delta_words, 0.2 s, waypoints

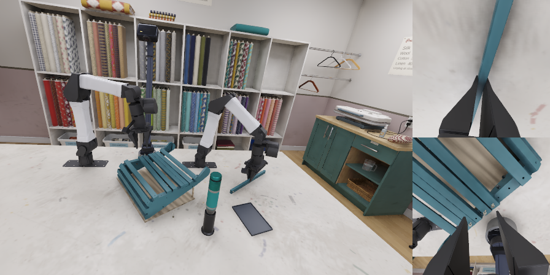R -266 398 801, 18 98 3, -98 18 -7, 44. L 285 537 814, 13 99 12, -69 0 73, 10. Camera 556, 4 37 93, 99 -11 0

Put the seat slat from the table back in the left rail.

R right 8 up 8 near 2 tipaway 6 cw 15 tipright 2 L right 0 ccw 1 close 9
